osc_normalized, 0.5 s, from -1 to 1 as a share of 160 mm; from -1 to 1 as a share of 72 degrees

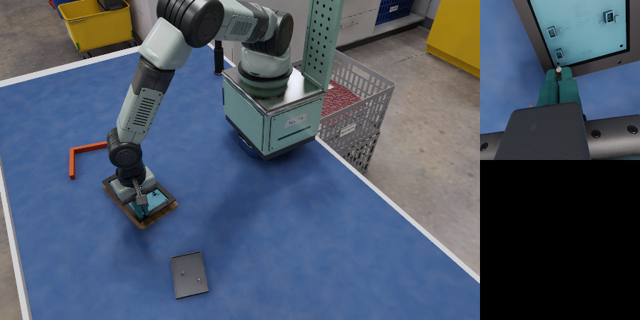R 478 114 815, 1 1 -100, -100 -10 -1, 6. Camera 574 795 1602, -37 -62 -69, -86 51 0

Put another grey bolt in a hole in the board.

[0.004, 0.003, -0.023, -0.004, 0.002, -0.001, 0.92]
